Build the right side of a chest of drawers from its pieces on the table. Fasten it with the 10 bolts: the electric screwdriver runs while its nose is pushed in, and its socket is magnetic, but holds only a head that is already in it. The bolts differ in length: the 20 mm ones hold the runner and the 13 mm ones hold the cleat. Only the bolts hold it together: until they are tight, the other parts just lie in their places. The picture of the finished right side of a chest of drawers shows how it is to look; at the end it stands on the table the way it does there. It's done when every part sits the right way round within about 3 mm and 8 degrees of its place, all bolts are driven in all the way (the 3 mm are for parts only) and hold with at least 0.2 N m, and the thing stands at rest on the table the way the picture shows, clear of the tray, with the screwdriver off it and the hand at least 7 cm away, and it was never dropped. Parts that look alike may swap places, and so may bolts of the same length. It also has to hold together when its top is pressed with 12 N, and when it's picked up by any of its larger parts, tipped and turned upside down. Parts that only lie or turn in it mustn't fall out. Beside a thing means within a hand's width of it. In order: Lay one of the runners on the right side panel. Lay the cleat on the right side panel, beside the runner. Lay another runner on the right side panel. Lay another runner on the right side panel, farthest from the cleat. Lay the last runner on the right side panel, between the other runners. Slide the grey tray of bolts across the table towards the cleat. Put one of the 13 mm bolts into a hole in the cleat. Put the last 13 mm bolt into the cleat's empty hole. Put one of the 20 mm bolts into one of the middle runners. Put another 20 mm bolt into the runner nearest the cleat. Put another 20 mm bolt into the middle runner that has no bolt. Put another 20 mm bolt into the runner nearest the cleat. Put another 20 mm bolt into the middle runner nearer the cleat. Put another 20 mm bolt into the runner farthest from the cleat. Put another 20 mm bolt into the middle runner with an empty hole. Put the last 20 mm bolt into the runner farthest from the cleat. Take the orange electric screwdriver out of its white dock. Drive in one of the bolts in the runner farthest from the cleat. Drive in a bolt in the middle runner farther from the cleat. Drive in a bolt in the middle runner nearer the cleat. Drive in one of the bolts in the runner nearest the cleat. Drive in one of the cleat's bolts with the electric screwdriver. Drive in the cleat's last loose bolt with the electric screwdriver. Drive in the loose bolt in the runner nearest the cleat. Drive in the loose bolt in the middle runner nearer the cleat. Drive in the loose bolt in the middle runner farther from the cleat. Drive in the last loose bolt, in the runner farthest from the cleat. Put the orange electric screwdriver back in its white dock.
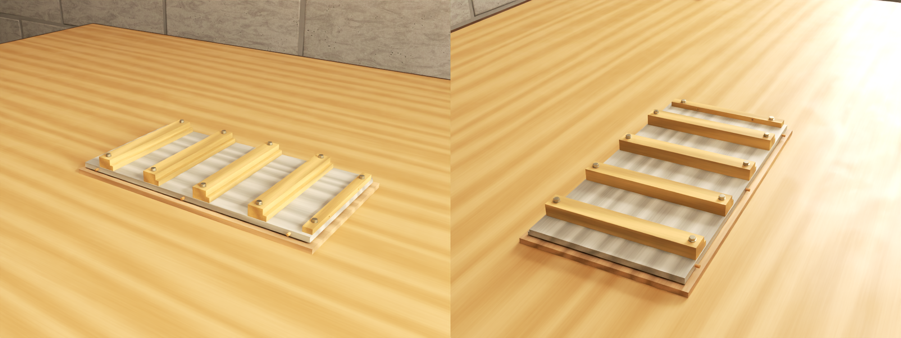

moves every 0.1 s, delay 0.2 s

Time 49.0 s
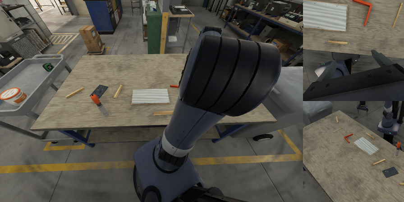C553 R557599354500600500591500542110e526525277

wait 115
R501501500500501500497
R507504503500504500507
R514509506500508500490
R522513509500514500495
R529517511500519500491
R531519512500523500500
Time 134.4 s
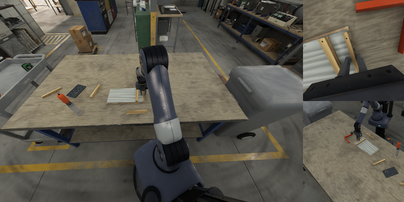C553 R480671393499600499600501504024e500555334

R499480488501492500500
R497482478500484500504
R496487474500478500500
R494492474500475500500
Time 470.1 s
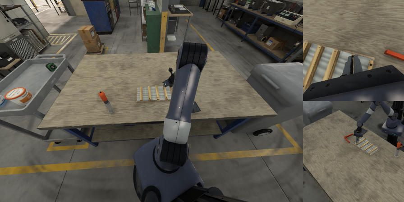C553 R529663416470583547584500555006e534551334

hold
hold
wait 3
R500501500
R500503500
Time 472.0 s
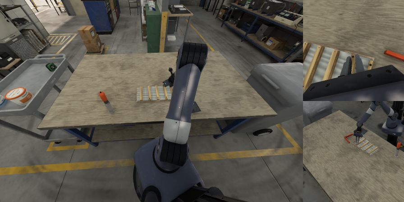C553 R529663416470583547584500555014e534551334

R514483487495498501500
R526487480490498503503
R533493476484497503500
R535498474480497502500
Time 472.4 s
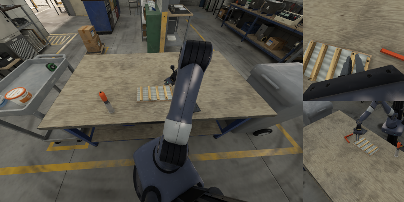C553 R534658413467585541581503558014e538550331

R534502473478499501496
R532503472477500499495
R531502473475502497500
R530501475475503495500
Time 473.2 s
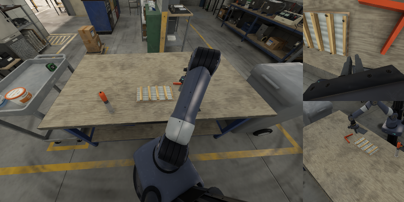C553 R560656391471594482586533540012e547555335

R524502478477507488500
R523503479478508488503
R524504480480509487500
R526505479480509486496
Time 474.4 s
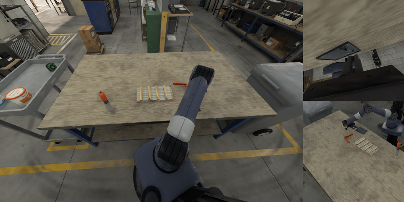C553 R590664366492564424600500490010e560582347

hold
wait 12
R500501497
R499503491
R499505487
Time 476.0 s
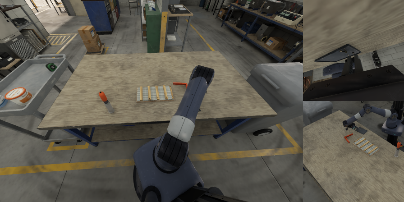C553 R590665366493564424600500491010e560583347

R499507486
R499507487500499500500
R499506491
R499505495
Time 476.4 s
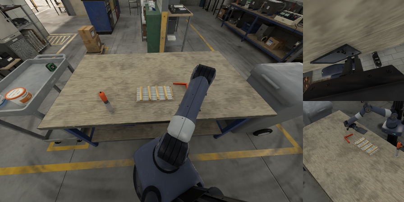C553 R589668361493564424600500491010e560581346

R499504498
R499502499
R500501499
R500501499500500500491
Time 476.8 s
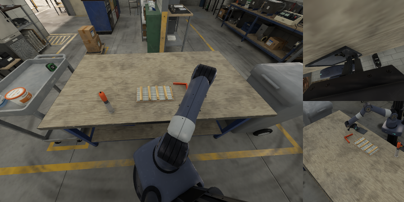C553 R589670359493564423600500492010e561580346

hold
hold
hold
R499500500
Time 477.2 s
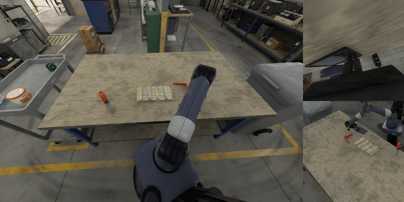C553 R589670359493564423600500492006e561581346

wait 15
R499495499
R498487500
R491482506503499502500
R480483515508496507500
R470486521512493510500
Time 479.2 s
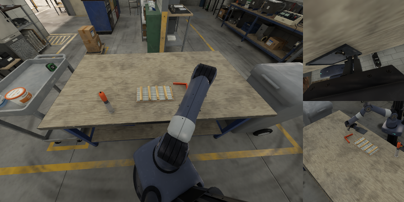C553 R589668359493564423600500492006e560579345

R464488522515492512500
R464489522516492513500
R468489522517491514500
R469490522519491514500
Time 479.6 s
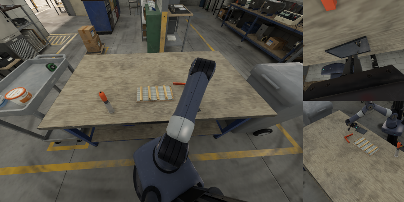C553 R577662367491575434599514502006e553570343

R471490521520491513500
R471491521520491512500
R469492521520491511500
R468493521521491511500
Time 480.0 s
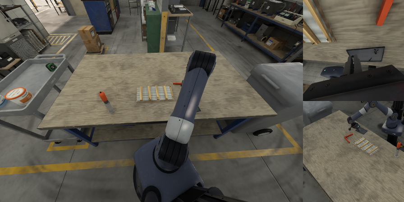C553 R564658377482587455593530522006e547560339

R469494520522492510500
R469495521522493509500
R468495522523493508500
R467496523523493507500
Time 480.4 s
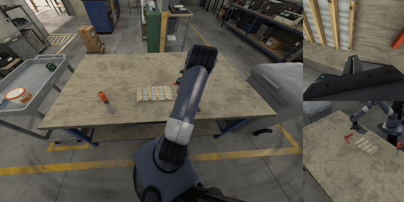C553 R551655387473594480583534544006e542552333

R464497523523494505500
R464500523522496504500
R464501524521497503500
R464502526519498501500
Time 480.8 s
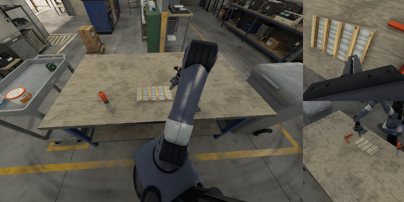C553 R536654397464593509575523562006e537546328

R462501528517499500500
R463504526514500499500
R467508521511500499500
R479511513507500500500
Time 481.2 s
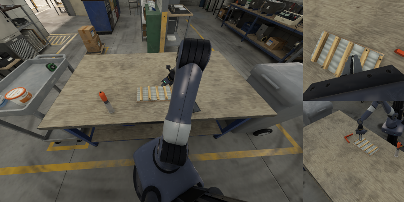C553 R520654408462586533572506569006e531545329

R492512505
R499509501
R500504500
R500501500
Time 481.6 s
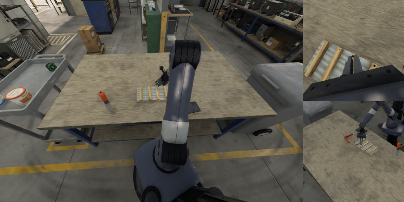C553 R513661415462582542571497570006e530550333

hold
hold
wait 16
R501501501499500499500
R501502502
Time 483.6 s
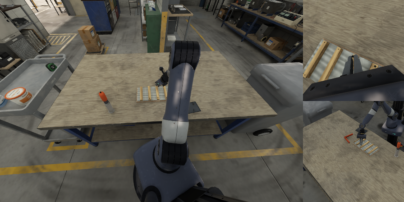C553 R511660415463582542573498569006e527549334

R501503501
hold
R500502499
R500502499
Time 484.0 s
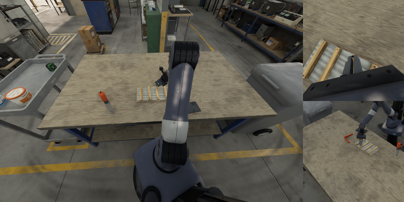C553 R511661416463583542573498569006e526550334

R500502499
hold
R501501499
hold
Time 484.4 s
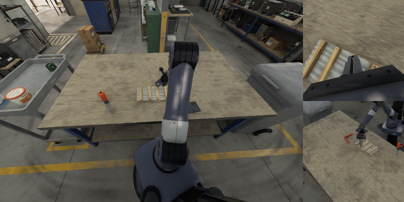C553 R511662416463583542573498569006e527550335

R500500499
R499501499
hold
hold
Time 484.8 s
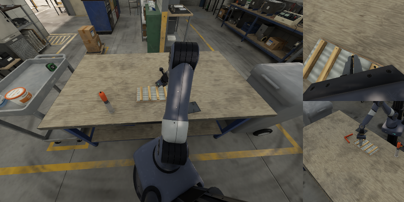C553 R511662416463583542573498569006e527550335

R500500499
hold
hold
hold
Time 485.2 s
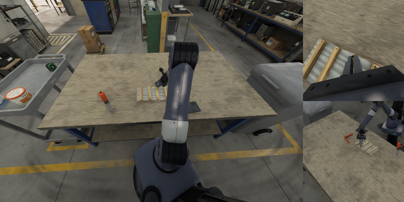C553 R511663416463583542573498569006e527551335

hold
hold
hold
hold
